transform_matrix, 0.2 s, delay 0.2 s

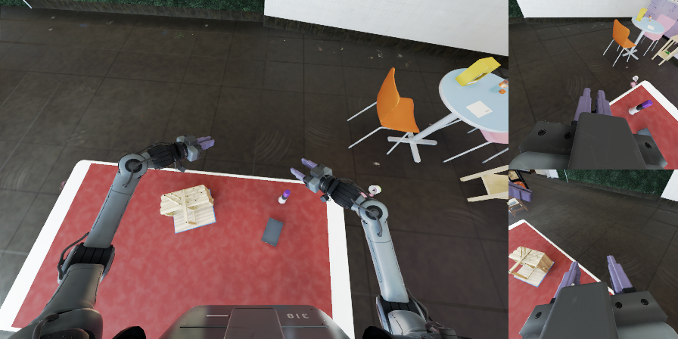R 479 -186 481, 69 54 -49, 65 -76 7, 52. L 586 189 502, 60 -60 -53, -71 -71 0, 13. Base. Head 0 69. Camera 216 0 1125, 36 0 -93, 0 -100 0
right matrix: 0.331 0.649 0.685 0.479 0.361 -0.758 0.543 -0.186 0.872 0.067 -0.485 0.481; gripper: 0.052
left matrix: 0.371 -0.708 0.600 0.586 -0.375 -0.706 -0.601 0.189 0.850 -0.002 -0.528 0.502; gripper: 0.013
base: 0.000 0.000 0.000
head: -0.001 1.200

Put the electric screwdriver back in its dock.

right matrix: 0.360 0.705 0.611 0.482 0.367 -0.709 0.602 -0.187 0.858 0.008 -0.514 0.499
left matrix: 0.371 -0.708 0.601 0.590 -0.375 -0.706 -0.601 0.189 0.850 -0.002 -0.528 0.502
head: 0.001 1.199
